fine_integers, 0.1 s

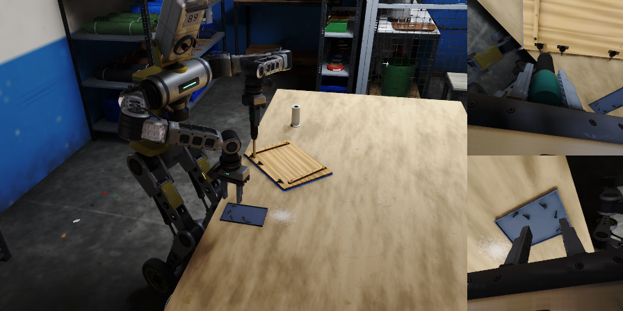R 473 -231 84, 0 0 -100, -99 -13 0, 43. L 333 117 185, 0 0 -100, 83 -56 0, 36. Base. Camera 1139 -1091 888, -52 69 -51, 81 59 -4
47318,-23057,8402,23546,-20747,-8,4290,33282,11731,18474,-27693,-14741,17,3574,0,0,0

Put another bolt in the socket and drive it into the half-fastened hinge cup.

47122,-23222,7648,26010,-17560,6,3790,33280,11728,18365,-27698,-14739,21,2579,-4,-9,-3
